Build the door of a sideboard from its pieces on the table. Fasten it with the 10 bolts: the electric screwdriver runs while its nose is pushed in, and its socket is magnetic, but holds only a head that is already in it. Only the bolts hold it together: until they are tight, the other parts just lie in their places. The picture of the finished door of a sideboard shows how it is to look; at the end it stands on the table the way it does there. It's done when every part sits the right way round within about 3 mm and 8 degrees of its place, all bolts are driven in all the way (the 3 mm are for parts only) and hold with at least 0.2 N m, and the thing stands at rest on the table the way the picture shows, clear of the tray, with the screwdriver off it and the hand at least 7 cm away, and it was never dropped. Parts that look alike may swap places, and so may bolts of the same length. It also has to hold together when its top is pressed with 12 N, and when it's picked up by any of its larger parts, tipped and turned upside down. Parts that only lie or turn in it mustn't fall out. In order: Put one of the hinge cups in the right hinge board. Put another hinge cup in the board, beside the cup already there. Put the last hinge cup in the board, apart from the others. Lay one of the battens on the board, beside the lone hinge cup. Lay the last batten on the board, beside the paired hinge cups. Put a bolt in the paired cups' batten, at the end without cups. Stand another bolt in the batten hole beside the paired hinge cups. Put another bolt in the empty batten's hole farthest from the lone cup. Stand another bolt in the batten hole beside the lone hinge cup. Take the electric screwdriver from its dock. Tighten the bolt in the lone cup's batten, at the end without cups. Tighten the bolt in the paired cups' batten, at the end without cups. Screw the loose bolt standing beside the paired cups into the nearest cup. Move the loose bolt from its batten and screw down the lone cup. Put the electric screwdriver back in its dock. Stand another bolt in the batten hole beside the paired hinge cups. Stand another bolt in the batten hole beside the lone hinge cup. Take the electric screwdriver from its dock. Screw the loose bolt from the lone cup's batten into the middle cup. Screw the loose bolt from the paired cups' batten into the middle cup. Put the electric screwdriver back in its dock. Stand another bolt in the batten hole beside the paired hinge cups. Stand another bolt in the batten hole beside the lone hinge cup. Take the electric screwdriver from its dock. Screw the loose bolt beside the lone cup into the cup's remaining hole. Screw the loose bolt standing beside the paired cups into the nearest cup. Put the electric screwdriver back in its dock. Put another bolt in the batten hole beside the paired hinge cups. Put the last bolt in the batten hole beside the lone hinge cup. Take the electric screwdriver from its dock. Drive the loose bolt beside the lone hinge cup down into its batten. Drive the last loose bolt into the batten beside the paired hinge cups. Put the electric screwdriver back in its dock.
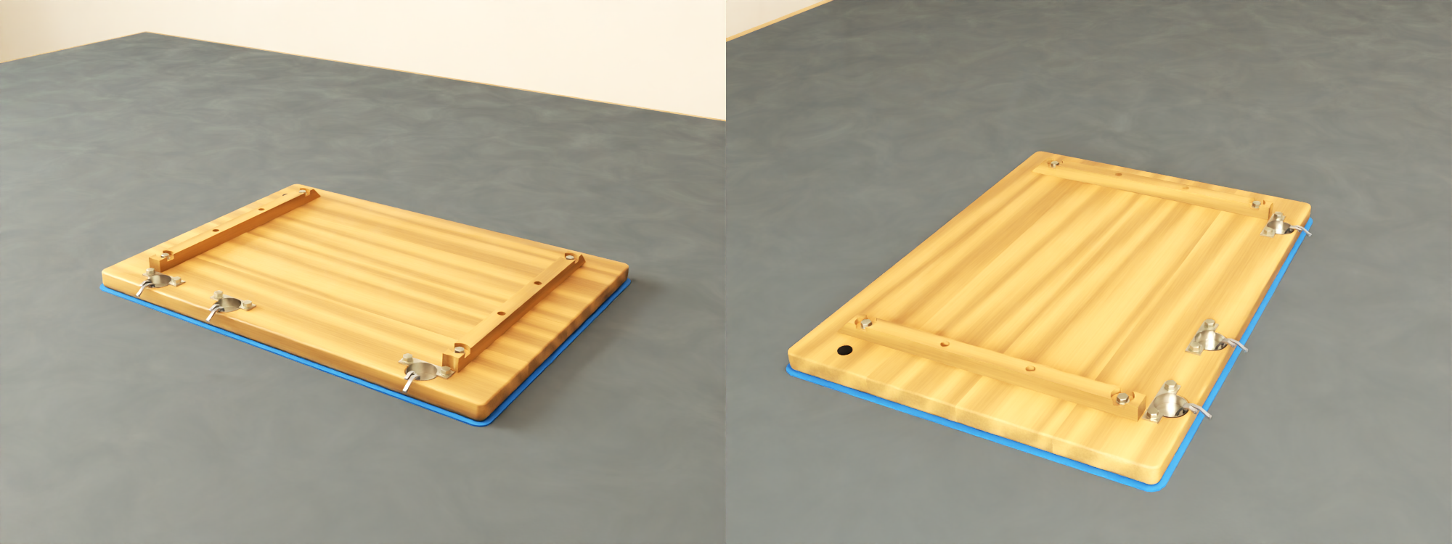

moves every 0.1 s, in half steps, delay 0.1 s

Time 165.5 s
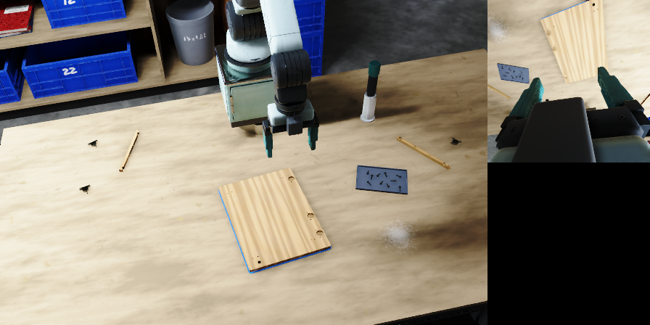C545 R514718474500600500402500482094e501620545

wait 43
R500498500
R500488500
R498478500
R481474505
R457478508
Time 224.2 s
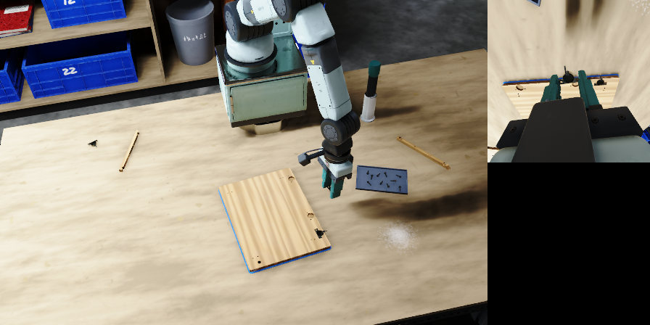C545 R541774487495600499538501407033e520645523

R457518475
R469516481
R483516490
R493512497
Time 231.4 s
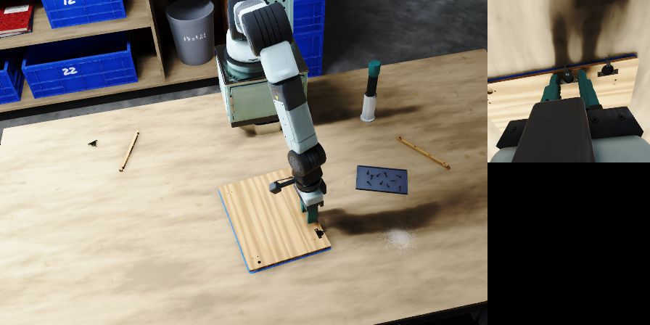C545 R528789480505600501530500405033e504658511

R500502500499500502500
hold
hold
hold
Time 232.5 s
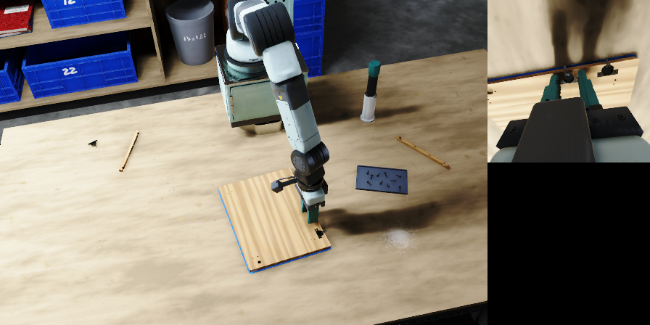C545 R528789480502600500530500405033e504658511

R500500502501500496500
R500502502504500489500
R500502500506500482500
R498502500508500480500
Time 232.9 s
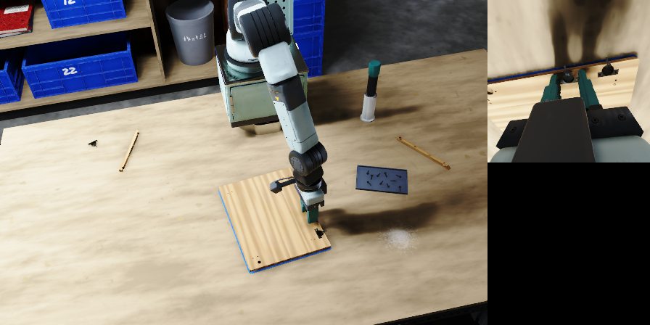C545 R528789481506600501530499405033e501659510

R498502500506500482500
R498504500505500486500
R500504500501500494500
R500504500497500505500
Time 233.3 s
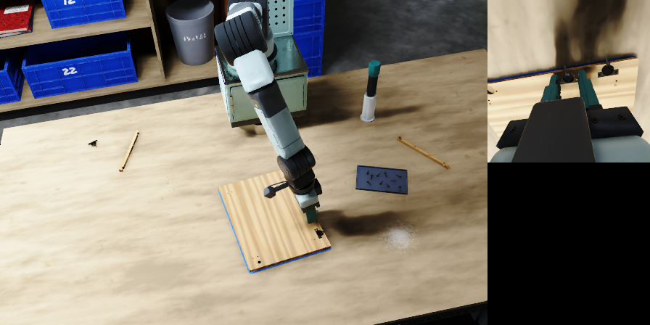C545 R528789481518598506530500405033e487662508

R500502500495500515500
R500502500493500522500
R500502500494500520500
R500502500
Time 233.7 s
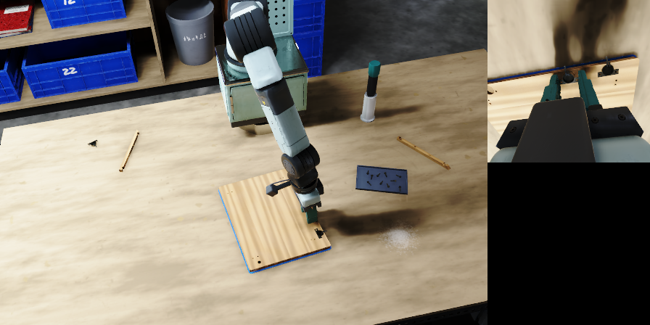C545 R528789481510599503530500404033e496660509

hold
hold
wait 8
R498498500
hold
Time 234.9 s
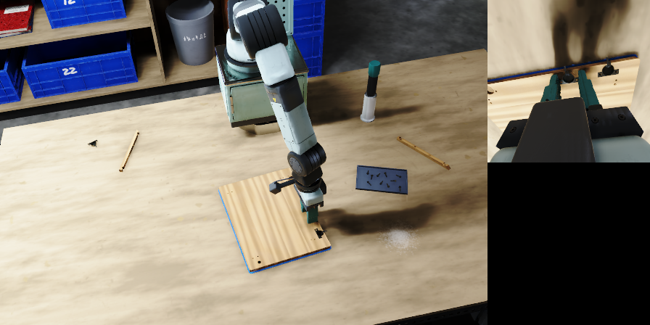C545 R528789481506600502530500404033e500659510

R500498498
hold
hold
hold
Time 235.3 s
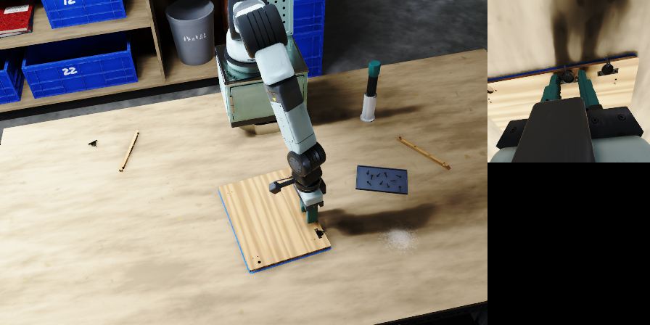C545 R528789480506600502530500405033e500659510

hold
hold
R500498500500500498500
hold
R500498500
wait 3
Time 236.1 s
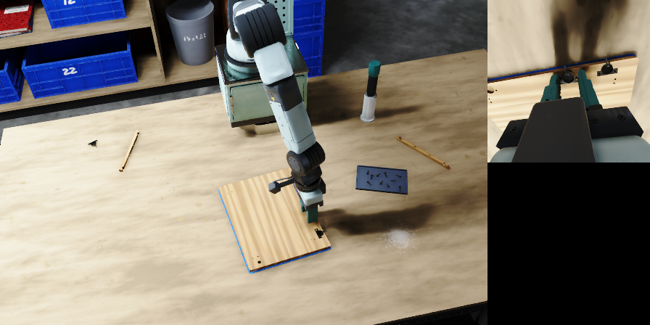C545 R528788480506600502530500405033e500658510

hold
hold
hold
R500498500
hold
R500498500
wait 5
R500498500501500498500
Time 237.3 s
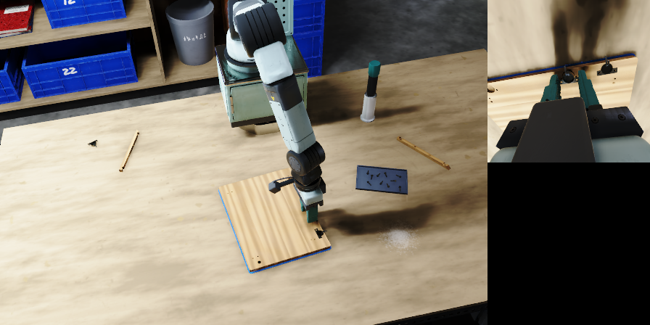C545 R528788480506600502530500405033e500658510

R500496500
hold
hold
hold
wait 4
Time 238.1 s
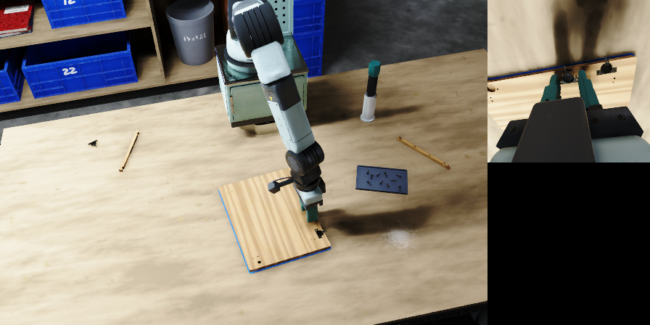C545 R528788480507600502530500405033e498658510

R500498500
R500496500
hold
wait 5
R500498500500500498500
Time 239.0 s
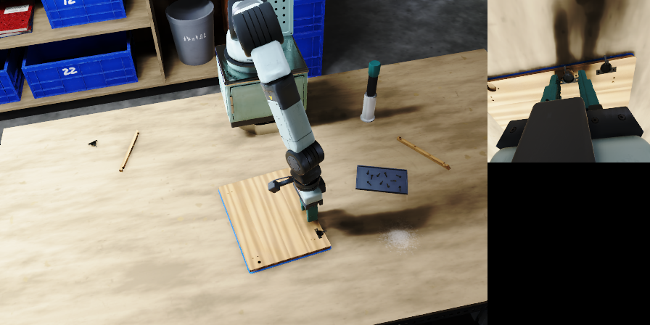C545 R528787480507600502530500405033e498658511

R500494500
hold
hold
hold
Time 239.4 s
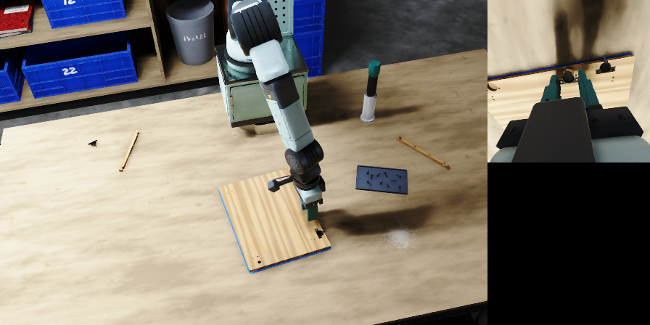C545 R528786481508600502530500405033e497657511

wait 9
R500492498
R498482499
R485480495500500502500
R471484492499500504500
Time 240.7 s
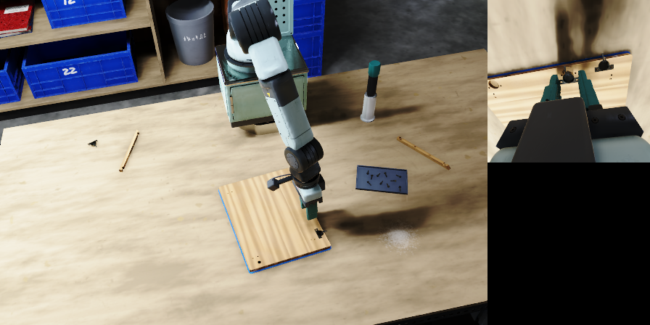C545 R527784480508600502530500405033e497656511

R463494490497500507500
R458502489497500507500
R458508487497500507500
R460512489499500506500
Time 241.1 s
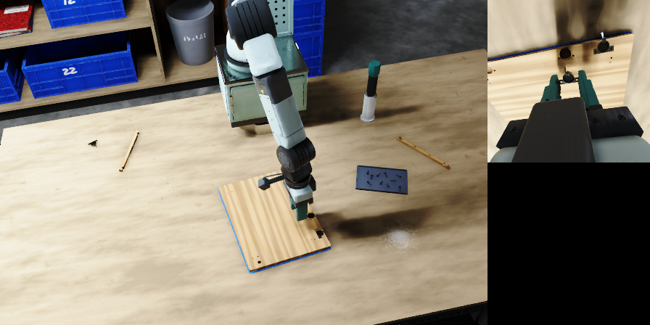C545 R519783478504600501530500405033e495654512

R467518491499500506500
R476524493
R485520495
R491512498
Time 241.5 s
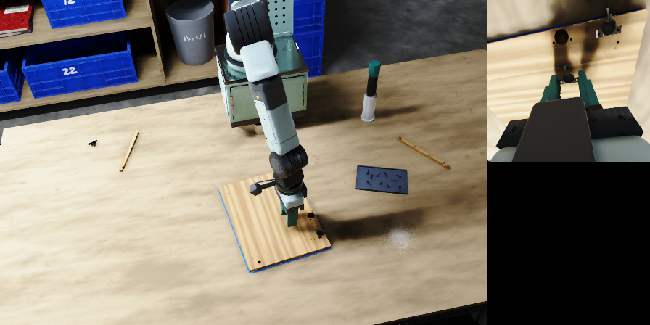C545 R513787476501600500530500405033e494657511

R500506500
hold
hold
R500500500
hold
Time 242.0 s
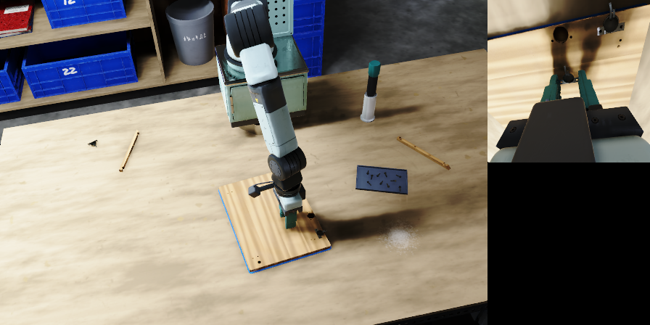C545 R513788476501600500530500405033e493658510

hold
R500500500500500500514
hold
hold
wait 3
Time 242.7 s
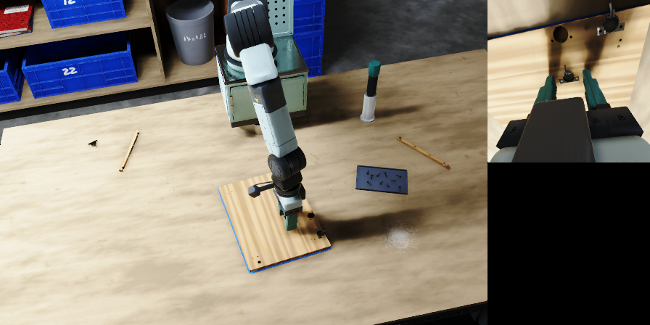C545 R513788476501600500530500405047e493658510

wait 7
R500496500
R500490500
R502482500
R504480501
R507482503
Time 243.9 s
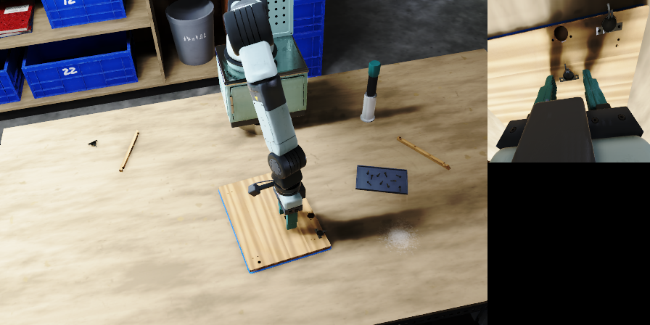C545 R513787476501600500530500405047e493656511

R505492505
R503498503
hold
hold
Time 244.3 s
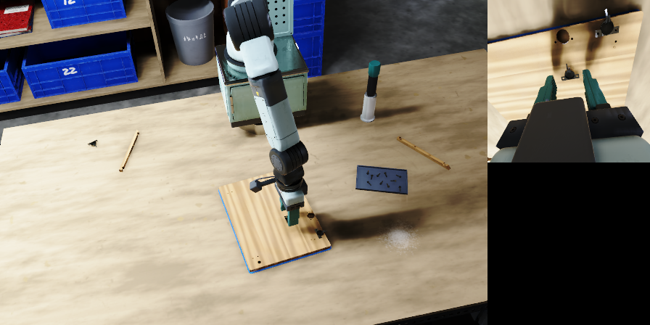C545 R514784477501600500530500405047e493655512

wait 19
R500504498
R500510498
R497516497
R497518497
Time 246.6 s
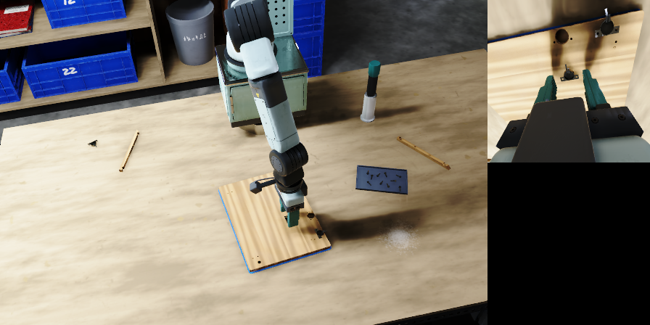C545 R514786476501600500530500405047e493655511

R495514497
R498508499
R498504500
R500502500
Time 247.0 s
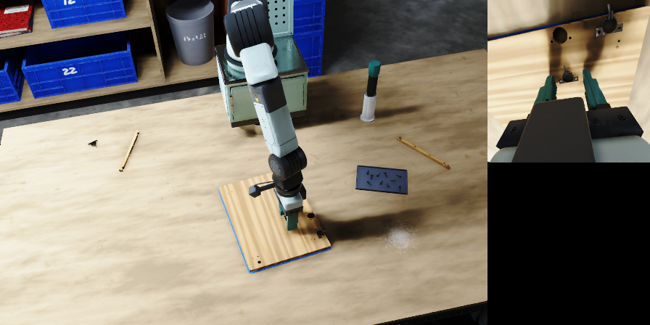C545 R513788476501600500530500405047e493658510

hold
R500500500499500502460
R500500500499500502460
R502500500500500500460
R500500500
